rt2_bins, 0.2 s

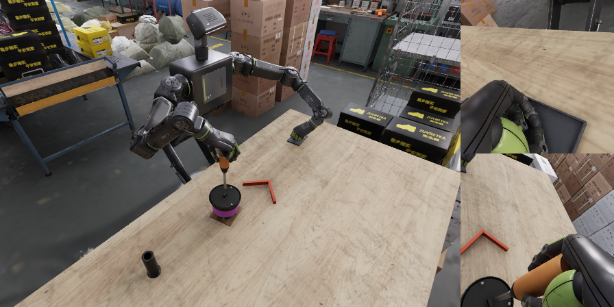R 486 -343 312, 0 4 -100, 64 77 3, 28, tips 15 24 124, 24 67 125, 6 67 125, -10 43 56, -21 41 51. L 431 328 -2, -17 11 -98, 55 84 0, 0, tips 18 -38 106, 19 -51 108, 6 -44 72, -10 -40 64, -21 -39 58. Base. Camera 950 -818 884, -52 57 -64, 74 67 -1

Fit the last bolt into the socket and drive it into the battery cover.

0 128 128 128 128 128 128 220 128 128 128 128 128 128 128 128 128 128 128 128 128 128 128 128 128 128 128 128 128 255 128 128 128 128 128 128 128 128 127 128 128 127 128 128 127 128 128 128
